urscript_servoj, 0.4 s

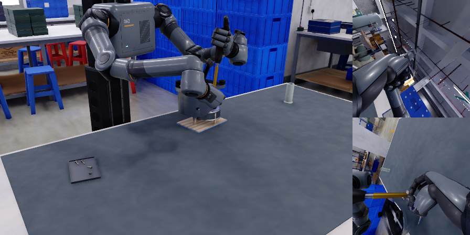R joints 51 36 -24 59 107 -90 41, 624 -120 226, -63 77 -15, 65 40 -64, 0, tips 17 39 107, 24 51 109, 6 44 68, -13 42 60. L joints 46 8 -10 74 129 -63 17, 579 -100 446, -64 -65 40, -76 59 -26, 0, tips 70 -94 79, 24 -33 68, 6 -31 61, -12 -30 57. Torso joints 657. Base. Camera 1235 -1138 613, -56 73 -39, 79 61 0
servoj([0.8842, 0.6317, -0.4177, 1.0370, 1.8706, -1.5716, 0.7117]) # right
rq_move(255) # right
set_thumb([0.017, 0.039, 0.107]) # right
set_index([0.024, 0.051, 0.109]) # right
set_middle([0.006, 0.044, 0.068]) # right
set_ring([-0.013, 0.042, 0.060]) # right
servoj([0.7949, 0.1333, -0.1690, 1.2966, 2.2565, -1.0932, 0.2994]) # left
rq_move(255) # left
set_thumb([0.070, -0.094, 0.079]) # left
set_index([0.024, -0.033, 0.068]) # left
set_middle([0.006, -0.031, 0.061]) # left
set_ring([-0.012, -0.030, 0.057]) # left
set_torso([0.657])
set_base([0.000, 0.000, 0.0000])

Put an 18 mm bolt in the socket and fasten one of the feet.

servoj([0.8818, 0.6169, -0.4090, 1.0081, 1.8644, -1.5633, 0.6308]) # right
set_thumb([0.018, 0.041, 0.107]) # right
set_index([0.024, 0.048, 0.107]) # right
set_ring([-0.013, 0.041, 0.061]) # right
servoj([0.7955, 0.1349, -0.1696, 1.2991, 2.2558, -1.0935, 0.2990]) # left
set_thumb([0.067, -0.095, 0.079]) # left
set_index([0.024, -0.035, 0.063]) # left
set_middle([0.006, -0.034, 0.058]) # left
set_ring([-0.012, -0.031, 0.053]) # left
set_base([0.000, 0.000, 0.0001])
